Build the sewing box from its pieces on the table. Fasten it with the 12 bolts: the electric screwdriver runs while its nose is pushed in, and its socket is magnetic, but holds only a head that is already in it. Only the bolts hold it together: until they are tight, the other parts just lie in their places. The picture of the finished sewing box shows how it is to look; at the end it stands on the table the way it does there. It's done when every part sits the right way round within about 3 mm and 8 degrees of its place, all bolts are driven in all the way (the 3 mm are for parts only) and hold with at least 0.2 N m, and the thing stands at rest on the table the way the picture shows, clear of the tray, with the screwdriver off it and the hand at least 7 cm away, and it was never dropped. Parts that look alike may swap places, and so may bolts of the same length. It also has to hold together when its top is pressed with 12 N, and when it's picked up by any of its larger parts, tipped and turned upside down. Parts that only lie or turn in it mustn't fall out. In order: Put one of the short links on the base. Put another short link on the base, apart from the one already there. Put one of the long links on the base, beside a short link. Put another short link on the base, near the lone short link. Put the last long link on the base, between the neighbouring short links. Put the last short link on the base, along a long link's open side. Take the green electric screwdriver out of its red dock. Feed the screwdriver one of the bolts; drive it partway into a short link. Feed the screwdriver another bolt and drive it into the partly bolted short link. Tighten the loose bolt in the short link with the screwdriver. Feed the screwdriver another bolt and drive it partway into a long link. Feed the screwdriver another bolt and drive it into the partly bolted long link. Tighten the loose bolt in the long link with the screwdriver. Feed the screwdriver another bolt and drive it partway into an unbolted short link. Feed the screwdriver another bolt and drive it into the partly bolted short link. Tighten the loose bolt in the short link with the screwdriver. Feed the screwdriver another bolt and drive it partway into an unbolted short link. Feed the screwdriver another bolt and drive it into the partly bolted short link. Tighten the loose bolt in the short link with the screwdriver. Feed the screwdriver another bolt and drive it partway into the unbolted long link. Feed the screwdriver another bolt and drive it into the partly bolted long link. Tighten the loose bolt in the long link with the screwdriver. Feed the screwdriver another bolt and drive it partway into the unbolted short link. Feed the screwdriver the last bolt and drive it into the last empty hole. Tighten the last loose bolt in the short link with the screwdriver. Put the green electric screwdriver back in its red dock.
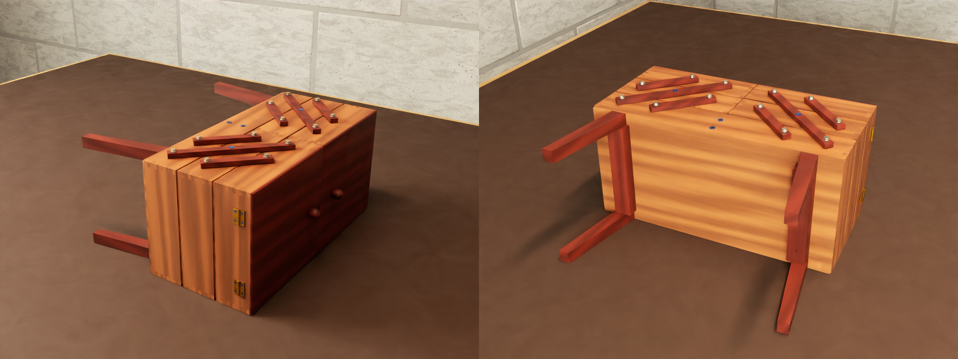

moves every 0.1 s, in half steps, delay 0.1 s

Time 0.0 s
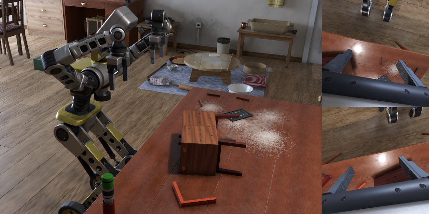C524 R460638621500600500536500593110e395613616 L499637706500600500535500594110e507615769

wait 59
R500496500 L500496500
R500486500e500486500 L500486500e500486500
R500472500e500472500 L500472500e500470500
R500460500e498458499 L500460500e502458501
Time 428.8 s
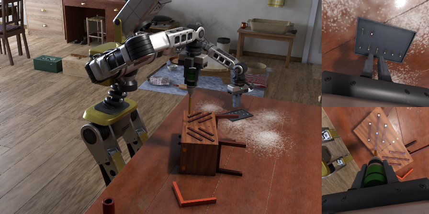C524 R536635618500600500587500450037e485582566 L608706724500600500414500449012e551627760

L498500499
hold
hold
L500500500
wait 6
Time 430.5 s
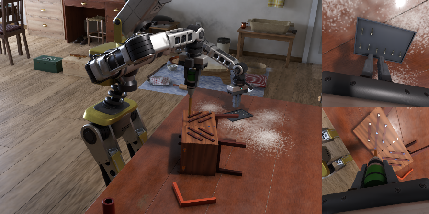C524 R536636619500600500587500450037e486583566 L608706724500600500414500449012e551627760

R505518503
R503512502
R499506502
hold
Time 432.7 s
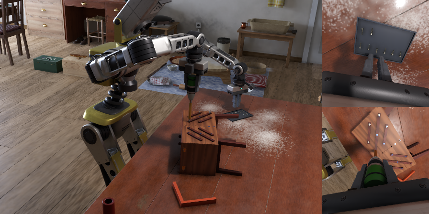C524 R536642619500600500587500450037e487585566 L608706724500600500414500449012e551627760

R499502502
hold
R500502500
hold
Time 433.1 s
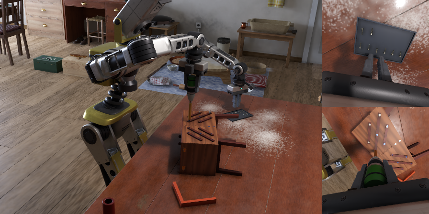C524 R536642620500600500587500450037e488585566 L608706724500600500414500449012e551627760

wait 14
R500502500
hold
hold
hold
hold
hold
hold
hold
hold
hold
hold
hold
L500502500
R500506500 L500508500
R500508500 L498516499
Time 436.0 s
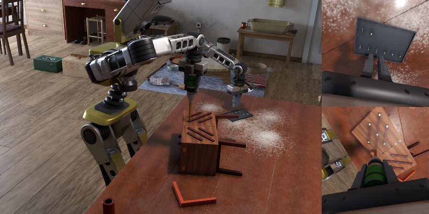C524 R536643620500600500587500450037e488586566 L608707724500600500414500449012e551627760

R500510500 L498524499e507500492
R501512498 L498528499500498500500
L500526500
L500522500
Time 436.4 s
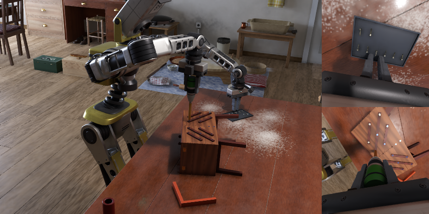C524 R536644619500600500587501450037e488586566 L608713724500600500415500448012e552628758

L501514498
L500508500
L500504500
L500502500
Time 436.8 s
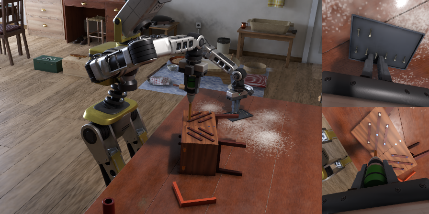C524 R536644619500600500587501450037e488586566 L608715724500600500415500448012e552628758

L500502500500500500488
hold
hold
hold
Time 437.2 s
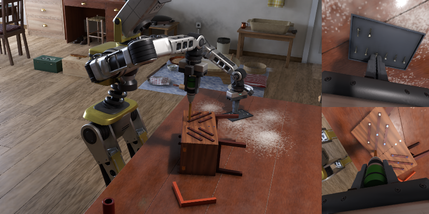C524 R536644619500600500587501450037e488586566 L608715724500600500415500448002e552629758

hold
hold
R500506500
hold
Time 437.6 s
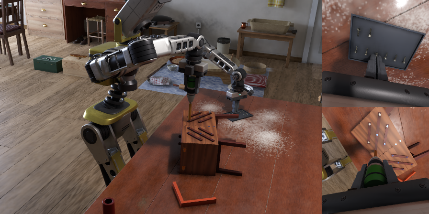C524 R536644619500600500587501450037e488586566 L608715724500600500415500448002e552628758

hold
hold
hold
hold
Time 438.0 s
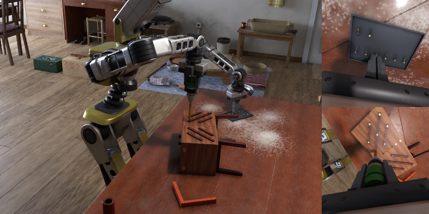C524 R536644620500600500587500450037e488586566 L608715724500600500415500448002e552628758

hold
hold
hold
hold
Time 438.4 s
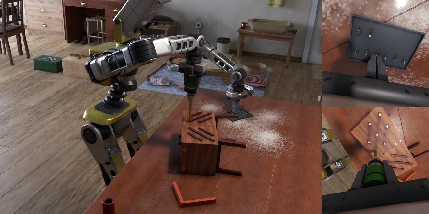C524 R536644620500600500587500450037e488586566 L608715724500600500415500448002e552628758

hold
hold
hold
hold
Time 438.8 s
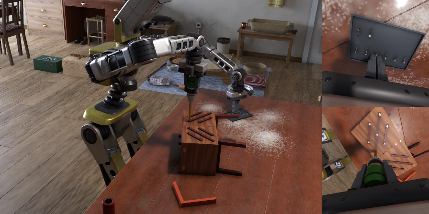C524 R536644620500600500587500450037e488586566 L608715724500600500415500448002e552628758

hold
hold
hold
R500508500 L500494500
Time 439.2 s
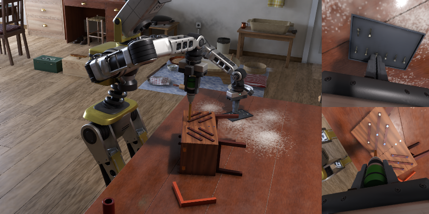C524 R536644620500600500587500450037e488586566 L608715724500600500415500448002e552628758

R498512499 L498488499
R498514499 L496472495500502500500
R498514499 L489456487499508502500
L479442469499516502500
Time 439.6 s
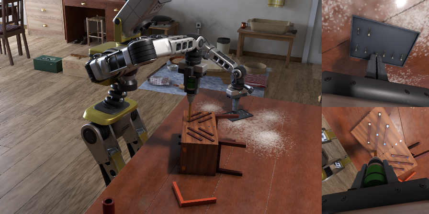C524 R536644620500600500587500450037e488586565 L606709723500600500413500450002e551627759

R500514500499500502500 L466436452500524500500
L458434442500528500500
L455436438502528501500
L457438439501528503500
